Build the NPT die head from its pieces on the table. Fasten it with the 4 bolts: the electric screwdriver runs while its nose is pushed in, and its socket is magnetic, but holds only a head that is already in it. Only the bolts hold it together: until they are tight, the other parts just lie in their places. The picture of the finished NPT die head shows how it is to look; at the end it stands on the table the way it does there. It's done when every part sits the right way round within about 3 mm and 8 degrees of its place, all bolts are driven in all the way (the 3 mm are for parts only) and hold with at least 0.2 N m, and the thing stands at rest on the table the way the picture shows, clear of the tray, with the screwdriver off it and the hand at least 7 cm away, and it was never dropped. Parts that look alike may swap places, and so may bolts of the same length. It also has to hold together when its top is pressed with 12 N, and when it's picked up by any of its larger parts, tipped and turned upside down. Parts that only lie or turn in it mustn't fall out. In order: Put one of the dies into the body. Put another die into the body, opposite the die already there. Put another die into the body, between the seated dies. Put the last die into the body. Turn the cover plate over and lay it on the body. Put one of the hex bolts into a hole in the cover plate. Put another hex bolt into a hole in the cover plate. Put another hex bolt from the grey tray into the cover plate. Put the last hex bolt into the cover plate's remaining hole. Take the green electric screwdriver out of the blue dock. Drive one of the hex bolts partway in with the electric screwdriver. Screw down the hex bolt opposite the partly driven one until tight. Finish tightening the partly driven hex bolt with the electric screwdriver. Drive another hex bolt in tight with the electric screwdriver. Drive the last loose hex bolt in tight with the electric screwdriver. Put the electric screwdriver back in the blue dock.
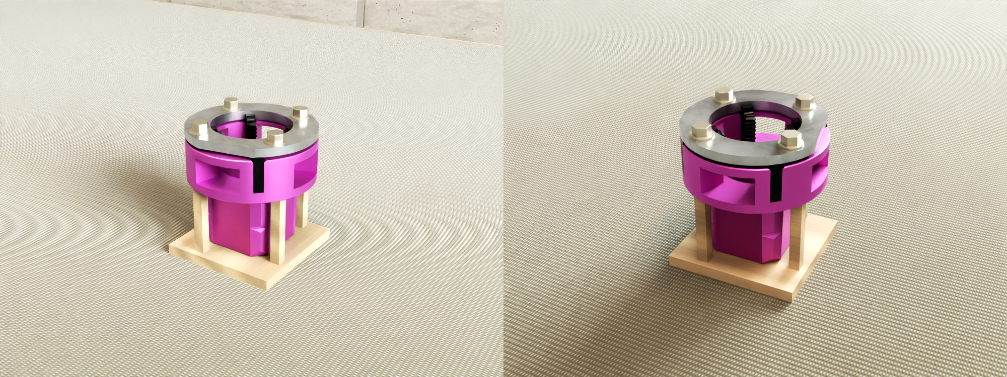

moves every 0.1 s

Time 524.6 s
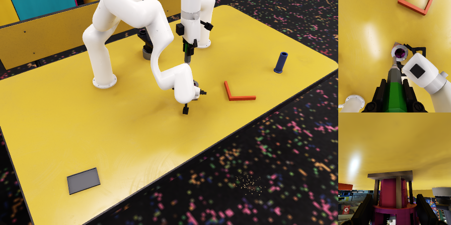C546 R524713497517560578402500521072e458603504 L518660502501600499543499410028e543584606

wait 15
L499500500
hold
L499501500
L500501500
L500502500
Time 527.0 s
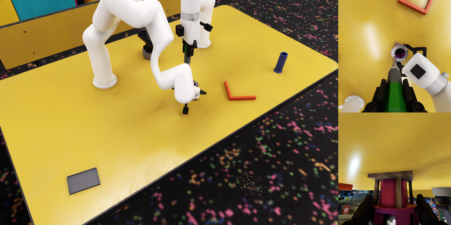C546 R524713497517560578402500521072e458603504 L518662502501600499543499410028e543584605

hold
L500499500
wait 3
L500500500
L500502500
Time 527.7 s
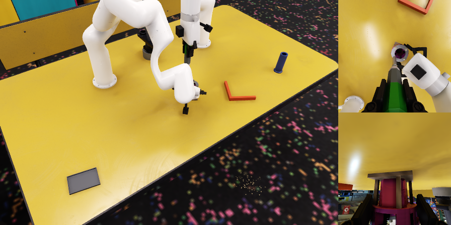C546 R524713497517560578402500521072e458603504 L518662502501600499543499410028e543584605

L500505500
L501508501
L501509502
hold
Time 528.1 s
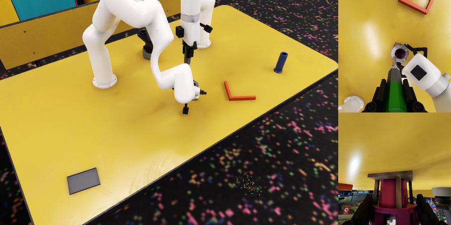C546 R524713497517560578402500521072e458603504 L518663502501600499544499410028e543584605

L501507502
L501508503
hold
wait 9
L500506502
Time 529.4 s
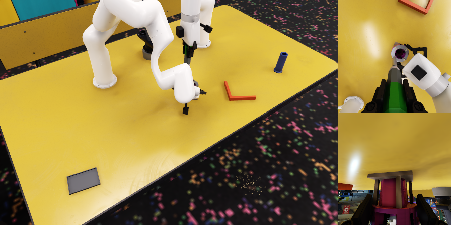C546 R524713497517560578402500521072e458603504 L518663502501600499543498410028e543584606

L500503501
L500499500
L500496500
L500493499
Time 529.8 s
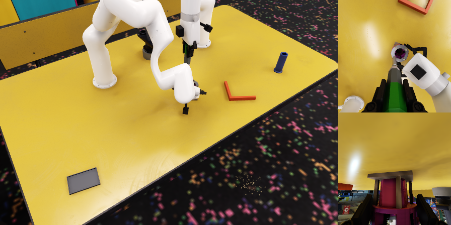C546 R524713497517560578402500521072e458603504 L518662502501600499543499410028e543584606

L500490499
L500490498501501500500
L502496500500504500500
L504499501500506500500
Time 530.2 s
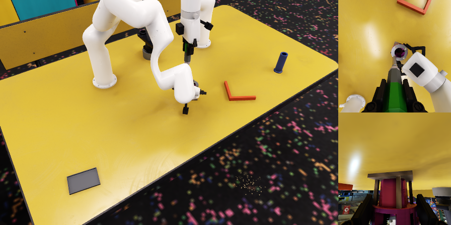C546 R524713497517560578402500521072e458603504 L518659502501600499541499409028e543584605

L507499502500510500500
L509499503500514500500
L512499504500516500500
L513499504500518500500
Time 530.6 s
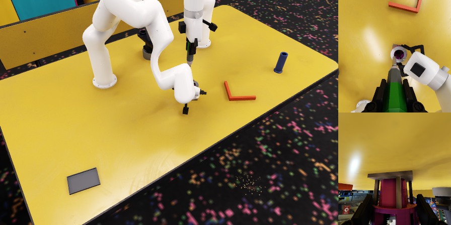C546 R524713497517560578402500521072e458603504 L521659503501600499524499403028e543584607

L513500503500519500500
L512499503500518500500
L510500503500515500500
L508499503500512500500
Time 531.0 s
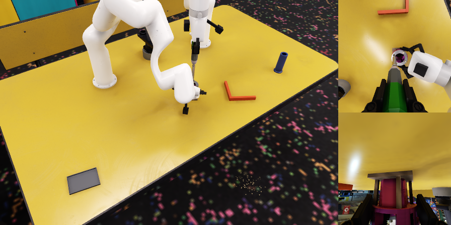C546 R524713497517560578402500521072e458603504 L526659504500600499501499400028e544584609

L505500502500508500500
L503502501500504500500
L502503500500502500500
L500502500
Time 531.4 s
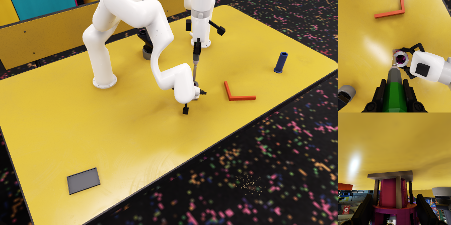C546 R524713497517560578402500521072e458603504 L528660505500600499491499400028e544584610

hold
hold
L500499500
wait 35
L500500500
hold
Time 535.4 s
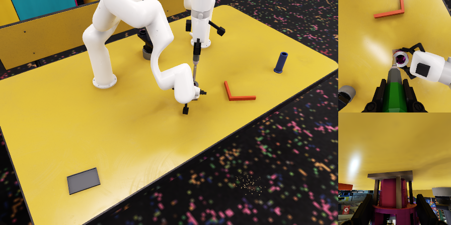C546 R524713497517560578402500521072e458603504 L528661505500600499491499400028e544584610

L500501500
L500501500
L500502500
L500502500
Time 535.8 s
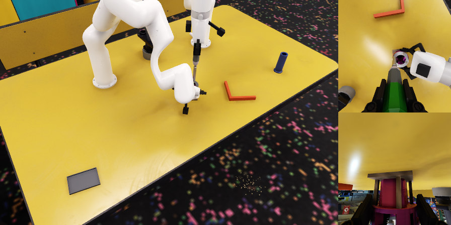C546 R524713497517560578402500521072e458603504 L528661505500600499491499400028e544584610

L500502500
L500502500
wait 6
L500504500
L500505501
L500506501
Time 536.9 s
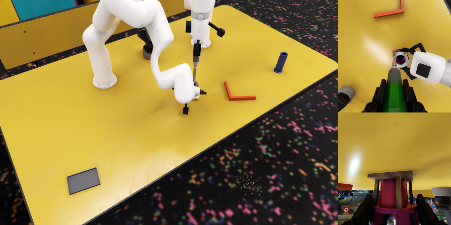C546 R524713497517560578402500521072e458603504 L528662505500600499491499400028e544584610

L500505502
L500506502
L500503502
hold
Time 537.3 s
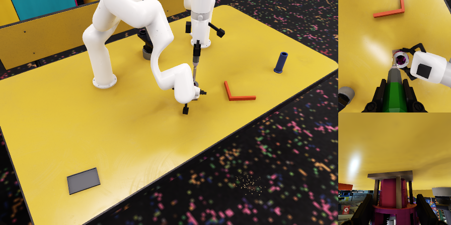C546 R524713497517561578402500521072e458603504 L528663505500600498491498400028e544584610

L501505502
L501506502
L501506502
L500506502
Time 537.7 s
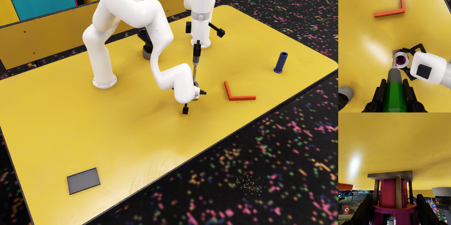C546 R524713497517560578402500522072e458603504 L528663505500600498492498400028e544584611

L500507502
hold
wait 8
L500502501
L500497500
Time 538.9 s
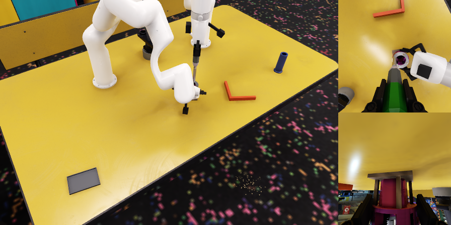C546 R524713497517560578402500521072e458603504 L528663505500600498491498400028e544584611

L500491498
L501488495501502500500
L503488488501507500500
L505494483500511500500
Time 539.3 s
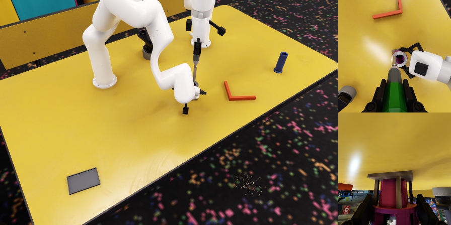C546 R524713497517560578402500521072e458603504 L528659503500600499487499401028e544584608

L506499479500514500500
L506499479499514500500
L504501485500510500500
L502504494
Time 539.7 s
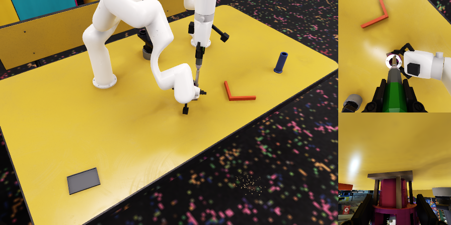C546 R524713497517560578402500521072e458603504 L531660495500600500469500405028e545585601

hold
hold
hold
L500499500
L500499500500501500500
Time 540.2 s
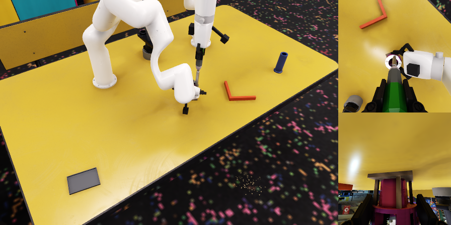C546 R524713497517560578402500521072e458603504 L531660495500600500469500405028e545586601

hold
hold
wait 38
L500500499
L501501499
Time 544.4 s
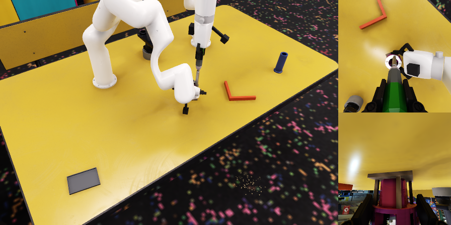C546 R524713497517560578402500521072e458603504 L531660495500600500468499405028e545586601

L501501499
L501501500
L500502500
L500502500
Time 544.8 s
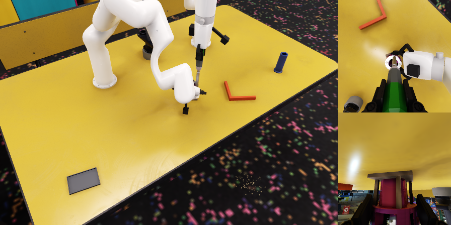C546 R524713497517560578402500521072e458603504 L531661494500600500468500405028e545586600

L500501500
L500502500
hold
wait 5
L500503500
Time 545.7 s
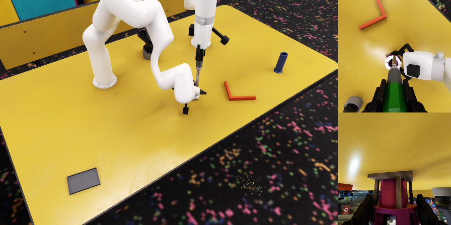C546 R524713497517560578402500521072e458603504 L531661494500600500468500405028e545586600

L500505500
L500506501
hold
L500505502
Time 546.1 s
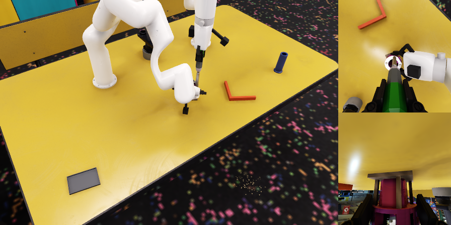C546 R524713497517561578402500521072e458603504 L531663495500600499468499405028e545586600

L500503501
L500505502
L500505502
L500506502
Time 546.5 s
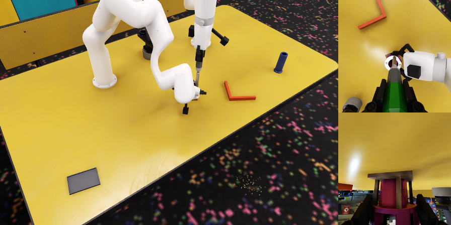C546 R524713497517561578402500521072e458603504 L531663495500600499468499405028e545586601

hold
L500506501
L500507501
hold
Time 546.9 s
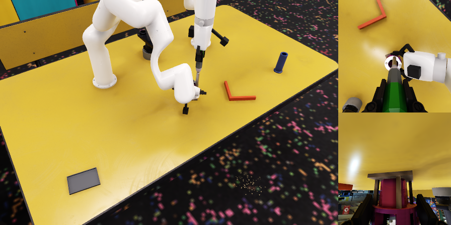C546 R524713497517560578402500521072e458603504 L531663495500600499468499405028e545586601

hold
hold
hold
hold
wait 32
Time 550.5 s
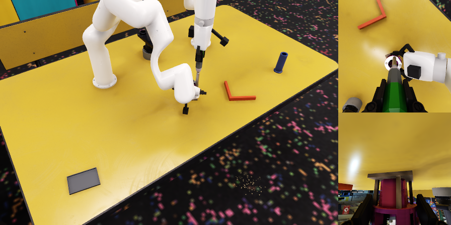C546 R524713497517561578402500521072e458603504 L531663495500600499468499405028e545586600

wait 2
L500504501
L500500500
L500491499
L501482497500500500500
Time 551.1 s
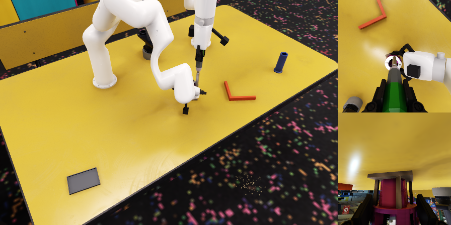C546 R524713497517560578402500521072e458603504 L531662495500600499468499405028e545586600

L504474498
R500500501500500500517 L510472500
L521484508
L533491514
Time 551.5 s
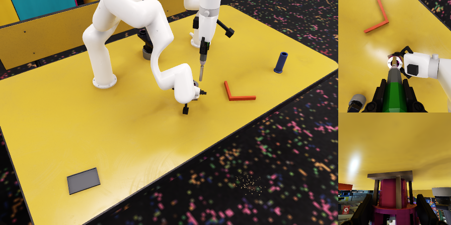C546 R524713497517560578402500521072e458603504 L535654495500600499468499405028e545585602

L542495520
L545497522
L547497523
L549496523
